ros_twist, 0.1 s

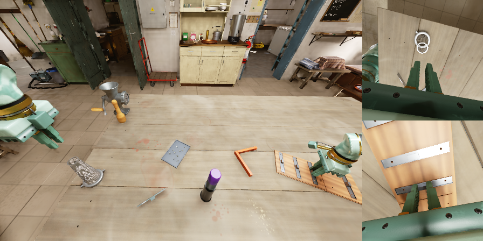R 430 -611 785, 0 0 -100, 90 -43 0, 17. L 384 400 1033, 0 0 -100, 100 0 0, 12. Base. Camera 165 2 1339, 73 2 -68, 2 -100 0

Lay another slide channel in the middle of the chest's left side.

right_twist: {linear: {x: 0.000, y: 0.000, z: 0.000}, angular: {x: 0.02, y: 0.03, z: 0.01}}
right_gripper: {position: 0.032}
left_twist: {linear: {x: 0.000, y: 0.000, z: 0.000}, angular: {x: 0.00, y: 0.00, z: 0.00}}
left_gripper: {position: 0.012}
cmd_vel: {linear: {x: 0.000, y: 0.000}, angular: {z: 0.00}}
